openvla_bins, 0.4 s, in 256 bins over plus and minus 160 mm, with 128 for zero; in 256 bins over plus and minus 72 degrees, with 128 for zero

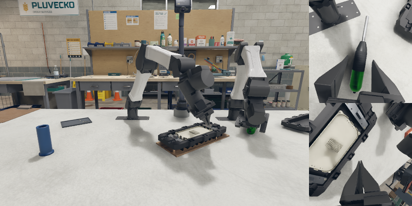R 204 77 648, 52 84 13, 85 -52 -8, 2. L 482 96 811, 34 73 59, 78 14 -61, 67. Camera 312, 0 -98 -22

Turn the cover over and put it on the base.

128 128 128 128 128 128 8 127 97 117 116 124 126 168
